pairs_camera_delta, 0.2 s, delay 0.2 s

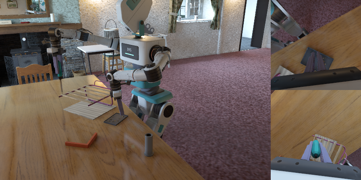R -515 -128 1605, 1 94 35, 40 -32 86, 28. L -86 147 1534, 19 92 35, 7 34 -94, 10. Base. Camera 1477, -2 -94 -35

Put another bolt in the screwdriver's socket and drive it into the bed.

R: position x=+1 y=+3 z=+0 rotation rx=+0.0 ry=+0.0 rz=-0.1 grip=-28 | L: position x=+0 y=+0 z=+0 | base forward=+0 left=+0 turn_left=+0.0
